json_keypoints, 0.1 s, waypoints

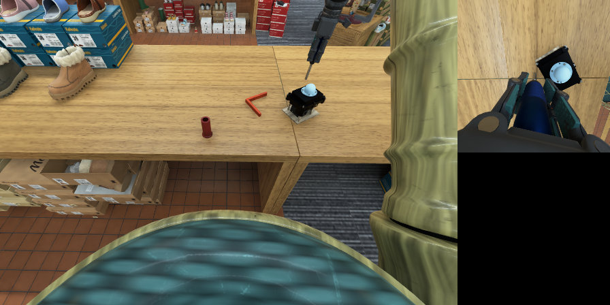R 960 -320 245, 2 2 -100, -96 27 -2, 31. Base. Camera 123 4 656, 59 3 -81, 6 -100 0
{"arm": {"points": [957.1, -321.9, 364.7, 984.7, -326.8, 245.2, 935.3, -313.1, 244.2]}, "base": [0.0, 0.0, 0.000]}

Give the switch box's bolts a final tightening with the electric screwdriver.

{"arm": {"points": [929.1, -373.9, 365.2, 941.5, -374.6, 245.5, 922.2, -369.4, 245.1]}, "base": [10.2, 0.2, 0.041]}
